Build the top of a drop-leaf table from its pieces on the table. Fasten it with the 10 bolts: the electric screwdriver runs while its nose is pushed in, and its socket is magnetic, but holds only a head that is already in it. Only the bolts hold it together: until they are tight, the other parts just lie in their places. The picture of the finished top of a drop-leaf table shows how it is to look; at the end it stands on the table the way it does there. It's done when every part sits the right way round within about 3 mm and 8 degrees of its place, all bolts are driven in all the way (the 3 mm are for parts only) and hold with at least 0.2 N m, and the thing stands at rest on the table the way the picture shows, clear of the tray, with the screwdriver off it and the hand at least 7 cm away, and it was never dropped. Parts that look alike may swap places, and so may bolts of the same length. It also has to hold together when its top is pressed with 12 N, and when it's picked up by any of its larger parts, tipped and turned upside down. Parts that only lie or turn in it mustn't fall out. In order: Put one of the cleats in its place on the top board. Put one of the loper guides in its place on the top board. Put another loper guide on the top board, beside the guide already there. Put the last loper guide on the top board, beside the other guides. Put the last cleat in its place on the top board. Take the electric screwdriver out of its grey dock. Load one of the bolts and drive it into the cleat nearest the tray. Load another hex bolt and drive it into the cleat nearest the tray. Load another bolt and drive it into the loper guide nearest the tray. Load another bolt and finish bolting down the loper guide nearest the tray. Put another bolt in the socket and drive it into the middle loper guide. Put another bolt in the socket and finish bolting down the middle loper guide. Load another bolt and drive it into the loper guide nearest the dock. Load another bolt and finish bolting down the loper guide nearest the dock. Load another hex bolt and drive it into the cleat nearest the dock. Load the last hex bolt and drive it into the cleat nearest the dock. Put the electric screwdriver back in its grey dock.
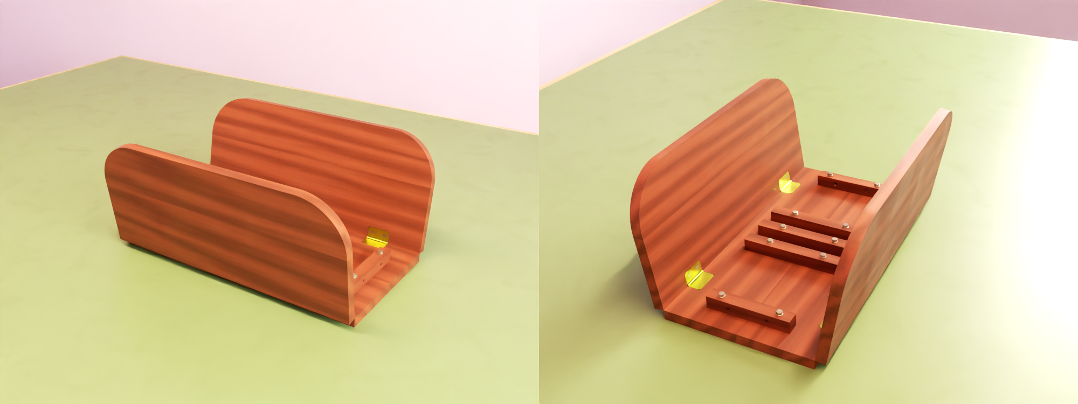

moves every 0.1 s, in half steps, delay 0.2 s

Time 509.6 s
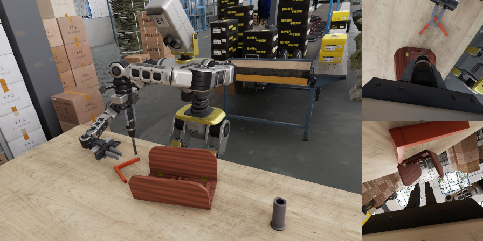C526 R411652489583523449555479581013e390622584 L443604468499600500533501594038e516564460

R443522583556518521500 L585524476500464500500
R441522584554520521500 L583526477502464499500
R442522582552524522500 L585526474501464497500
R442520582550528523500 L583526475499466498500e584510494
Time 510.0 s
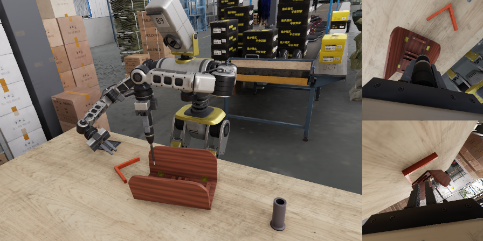C526 R401656504573552455567460562013e384612595 L459609463499600500509500600038e530567455

R441518584548530524500 L581526476500466500500
R440520587547532524500 L562528482500474500500
R439520585544536528500 L535532490500486500500
R438518586540538529500 L512524497
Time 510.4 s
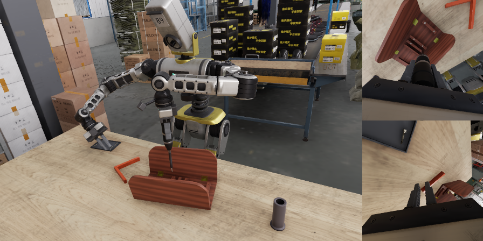C526 R388661523553578467584455529013e381599607 L477616458499600500483500598038e549570454

R438518588538538530500 L503510501
R439516585537538533500
R441514582533540534500
R448512573525536529500 L500498500500498500500
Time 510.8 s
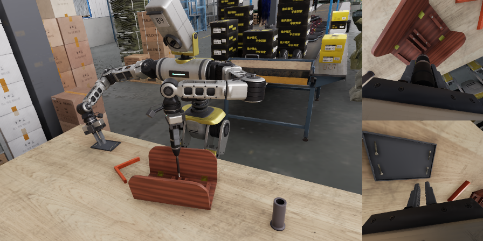C526 R374665542527595483595471492013e382590616 L482621456499600500476500597038e554573454

R460508555516526524500 L500496500
R477504533510516515500
hold
R499500503
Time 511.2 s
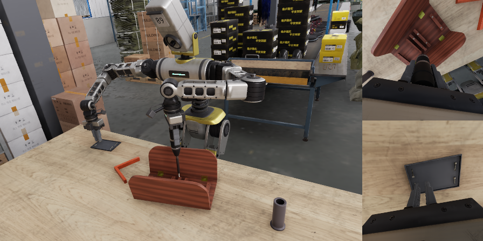C526 R362667558501600499593498462013e384583621 L482621456499600500476500597038e554573454

L500498500
hold
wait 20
L497506499
L492516497
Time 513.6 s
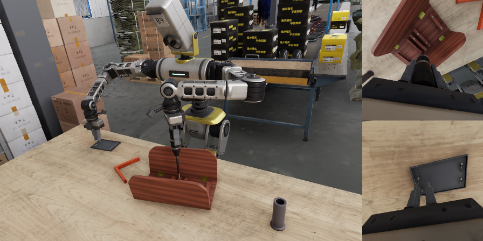C526 R362668559500600500592500461013e384583621 L482621456499600500476500597038e554573454

L492518497
L497514499
L500506500
hold
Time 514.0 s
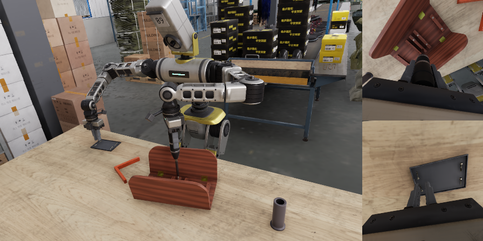C526 R362668559500600500592500461013e384583621 L481625456499600500476500597038e553575454

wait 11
L500500500
L500502500
L500506500
L500504500
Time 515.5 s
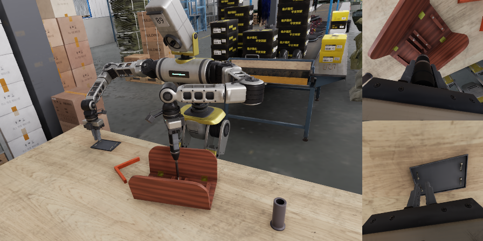C526 R362668559500600500592500461013e384583621 L481626456499600500476500597038e553575454

L500504500
L501506502
L501508502
L500508500
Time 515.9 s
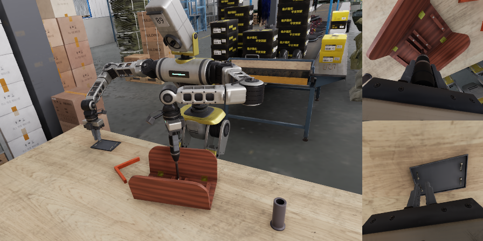C526 R362668559500600500592500461013e384583621 L481627456499600500476500597038e553576454

L500508500
L500506500
hold
hold
